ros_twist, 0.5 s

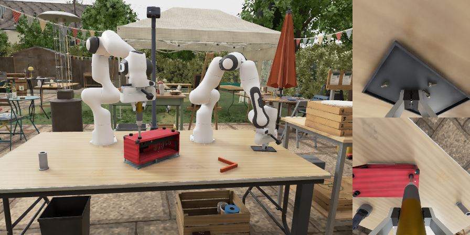R 509 -102 1082, 2 2 -100, 59 -80 -1, 34. L 281 739 776, -6 -3 -100, 45 -89 0, 2. Camera 1767 -81 1281, -97 14 -19, 13 99 2

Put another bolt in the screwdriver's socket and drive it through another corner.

right_twist: {linear: {x: -0.004, y: 0.014, z: 0.056}, angular: {x: -0.01, y: 0.00, z: 0.03}}
right_gripper: {position: 0.024}
left_twist: {linear: {x: 0.009, y: -0.010, z: 0.053}, angular: {x: 0.00, y: 0.00, z: 0.00}}
left_gripper: {position: 0.005}
